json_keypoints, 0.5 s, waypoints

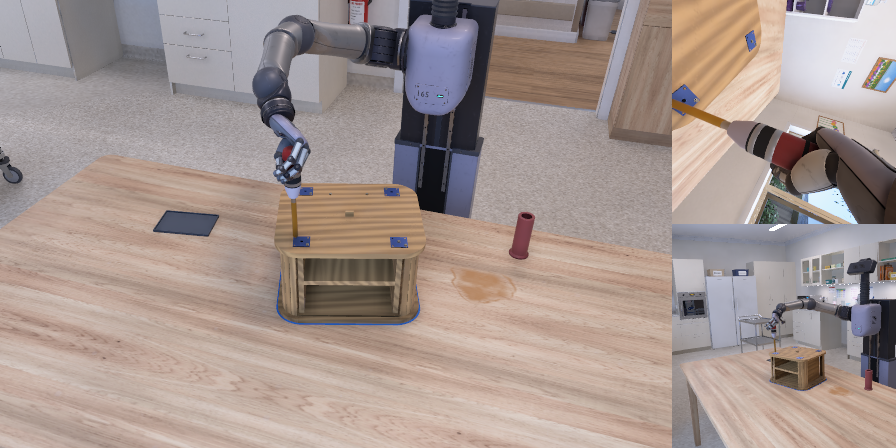R 730 -161 350, 78 -10 -62, 16 99 5, 0, tips 13 40 101, 18 42 103, 6 41 103, -10 40 102. Base. Camera 1632 247 912, -79 -26 -56, -32 95 1
{"arm": {"points": [636.7, -149.8, 424.6, 728.7, -171.1, 349.9, 732.0, -151.4, 351.0], "thumb": [12.8, 39.8, 101.3], "index": [17.8, 42.3, 103.1], "middle": [6.0, 40.5, 103.2], "ring": [-10.3, 40.3, 102.2]}, "base": [0.0, 0.0, 0.000]}

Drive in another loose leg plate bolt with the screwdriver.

{"arm": {"points": [629.6, -148.8, 420.0, 721.9, -170.2, 345.8, 725.1, -150.5, 346.8], "thumb": [19.3, 62.9, 88.0], "index": [15.9, 17.9, 86.3], "middle": [4.6, 33.2, 98.8]}}
